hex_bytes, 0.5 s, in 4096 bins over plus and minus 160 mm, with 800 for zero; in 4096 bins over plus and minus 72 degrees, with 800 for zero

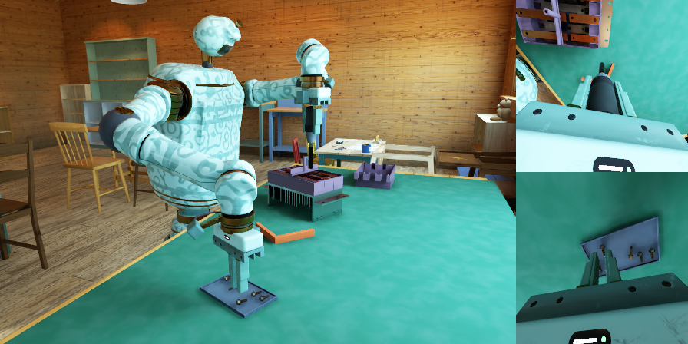R -44 395 687, 1 100 0, -60 0 80, 12. L 156 139 1116, 0 100 0, 51 0 -86, 37. Base. Camera 445, 0 23 97, 100 1 0

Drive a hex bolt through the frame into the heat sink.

7C780B873800800800E34800800800800800800C16800800800
